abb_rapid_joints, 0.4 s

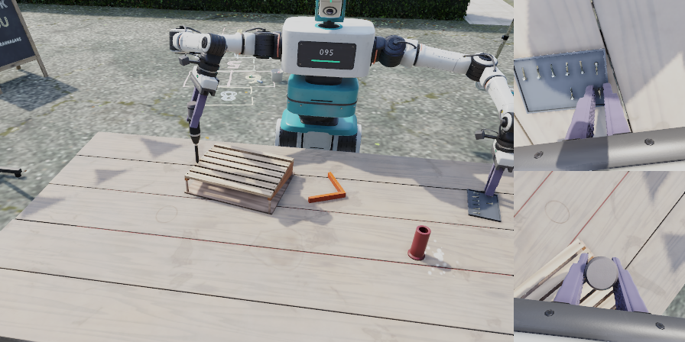R joints 107 69 -91 110 -99 105 -83, 448 -418 241, 17 -30 -94, -86 -50 0, 36. L joints 52 83 -64 80 -92 77 -104, 386 589 28, 0 0 -100, -98 18 0, 14. Torso joints 316. Base. Camera 1634 -20 875, -82 -13 -56, -15 99 0
T_ROB_R: MoveAbsJ [107.0,69.3,-90.7,110.3,-99.5,105.4,-83.0], vmax, fine, tool0;
T_ROB_R: g_MoveTo 35.8;
T_ROB_L: MoveAbsJ [51.8,83.4,-64.3,80.0,-92.1,77.3,-104.4], vmax, fine, tool0;
T_ROB_L: g_MoveTo 14.0;
Set_torso [315.8];
Set_base [0.0,0.0,0.0];

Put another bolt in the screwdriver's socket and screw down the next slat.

T_ROB_R: MoveAbsJ [106.5,69.6,-91.0,110.5,-99.9,104.8,-82.9], vmax, fine, tool0;
T_ROB_R: g_MoveTo 20.3;
T_ROB_L: MoveAbsJ [51.3,82.6,-64.5,79.7,-92.4,76.5,-103.9], vmax, fine, tool0;
T_ROB_L: g_MoveTo 11.2;
Set_base [-0.1,0.0,0.0];
